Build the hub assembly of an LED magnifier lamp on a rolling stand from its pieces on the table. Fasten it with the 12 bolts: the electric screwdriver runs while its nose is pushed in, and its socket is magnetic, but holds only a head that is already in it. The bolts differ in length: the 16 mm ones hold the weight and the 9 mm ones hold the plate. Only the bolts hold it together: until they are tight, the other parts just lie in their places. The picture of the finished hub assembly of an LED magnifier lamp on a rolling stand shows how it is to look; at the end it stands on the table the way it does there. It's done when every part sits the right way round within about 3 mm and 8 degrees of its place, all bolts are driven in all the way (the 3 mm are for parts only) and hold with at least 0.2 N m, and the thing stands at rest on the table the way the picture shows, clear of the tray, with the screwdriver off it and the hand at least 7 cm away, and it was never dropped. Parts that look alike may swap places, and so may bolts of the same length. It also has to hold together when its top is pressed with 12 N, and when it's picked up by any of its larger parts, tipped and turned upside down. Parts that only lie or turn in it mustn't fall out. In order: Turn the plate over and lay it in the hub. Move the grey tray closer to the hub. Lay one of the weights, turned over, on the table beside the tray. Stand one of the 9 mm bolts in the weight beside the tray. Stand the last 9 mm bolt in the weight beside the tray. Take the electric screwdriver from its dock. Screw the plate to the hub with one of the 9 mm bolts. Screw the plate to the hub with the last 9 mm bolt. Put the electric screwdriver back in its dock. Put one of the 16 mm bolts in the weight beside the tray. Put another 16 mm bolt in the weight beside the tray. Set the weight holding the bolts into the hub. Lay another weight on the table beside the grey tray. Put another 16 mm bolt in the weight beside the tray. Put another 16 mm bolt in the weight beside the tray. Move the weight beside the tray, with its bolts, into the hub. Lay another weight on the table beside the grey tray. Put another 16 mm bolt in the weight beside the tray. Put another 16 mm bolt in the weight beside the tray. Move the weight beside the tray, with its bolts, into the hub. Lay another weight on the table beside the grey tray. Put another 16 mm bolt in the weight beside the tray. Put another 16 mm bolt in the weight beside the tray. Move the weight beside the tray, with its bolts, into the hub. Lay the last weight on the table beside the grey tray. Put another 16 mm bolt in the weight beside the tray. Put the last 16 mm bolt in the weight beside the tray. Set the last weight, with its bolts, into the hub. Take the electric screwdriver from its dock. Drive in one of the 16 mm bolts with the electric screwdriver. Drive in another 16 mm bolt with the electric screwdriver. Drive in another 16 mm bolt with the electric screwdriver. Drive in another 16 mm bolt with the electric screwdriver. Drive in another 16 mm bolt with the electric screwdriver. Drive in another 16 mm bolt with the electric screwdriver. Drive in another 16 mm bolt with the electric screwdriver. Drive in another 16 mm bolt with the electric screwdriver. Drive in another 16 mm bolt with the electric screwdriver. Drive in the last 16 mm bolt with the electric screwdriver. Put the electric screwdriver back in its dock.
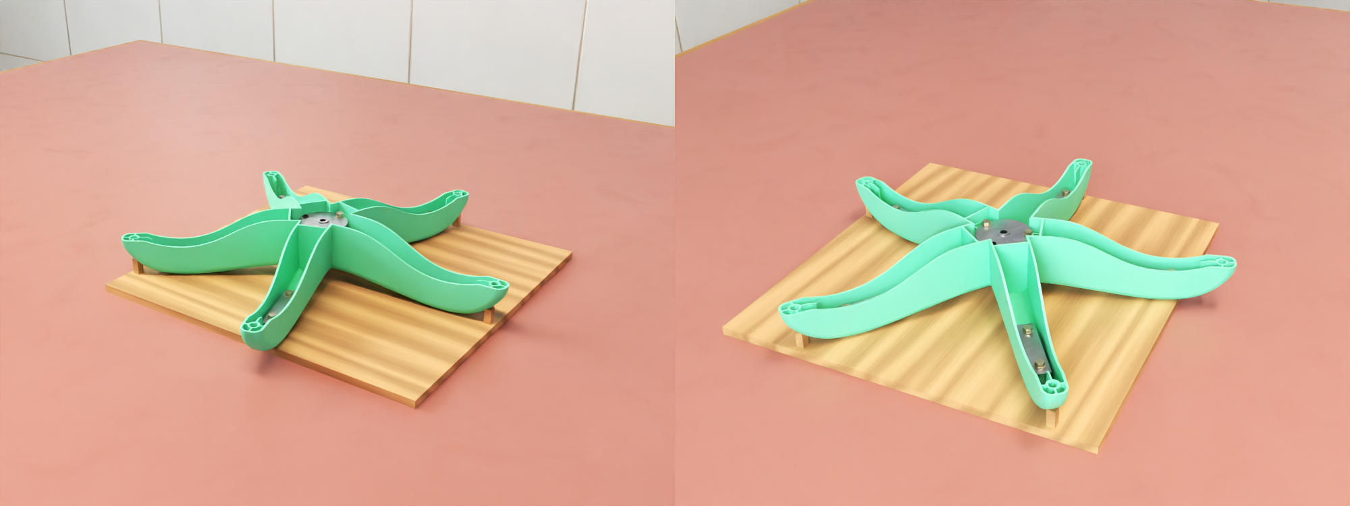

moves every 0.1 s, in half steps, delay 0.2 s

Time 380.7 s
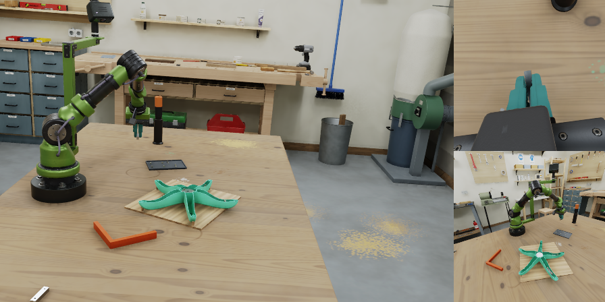C518 R418635724496591542599500510009e427549632

R561500432498542501500e476468458
R560502430497542500500
R560504430499544498500
R562506429500546500500
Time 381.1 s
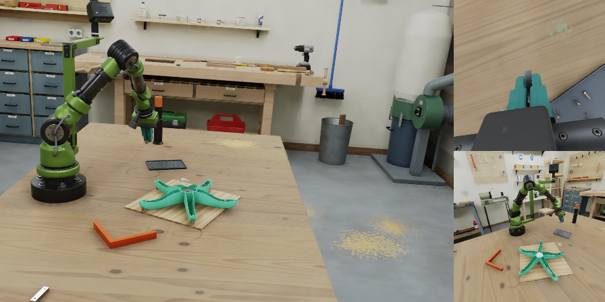C518 R431635709509591541598500479009e422541622

R562506429500546500500
R562508429500548500500
R560512430500550500500
R561514432499548498500e487492500
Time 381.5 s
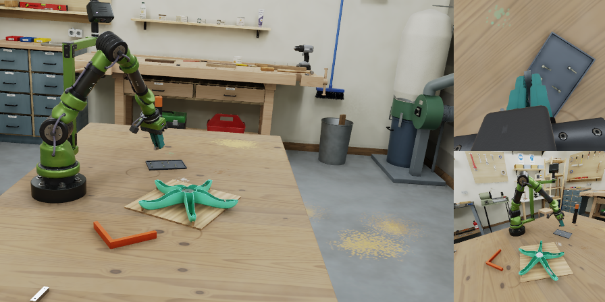C518 R445636693523591536584500446009e415535616

R564516432499548498500
R566520431500550500500
R562522436500546500500
R555528444498540501500
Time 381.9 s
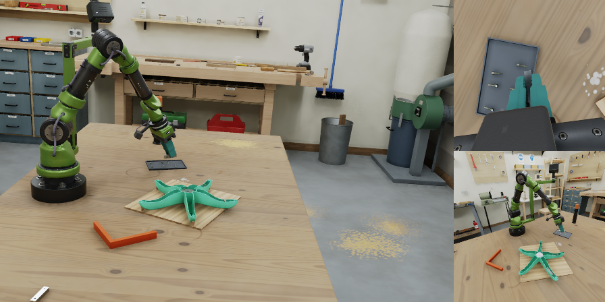C518 R459640678535591525558500419009e411533616

R546532455500534500500
R530534470499522498500
R516532485499512498500
R508526494
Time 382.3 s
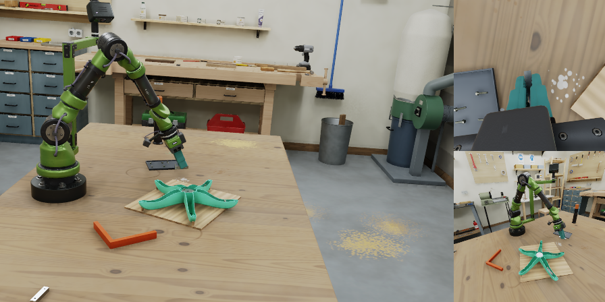C518 R470647666540591514533500406009e415535619

R502518499
R500510500
R498506501
hold
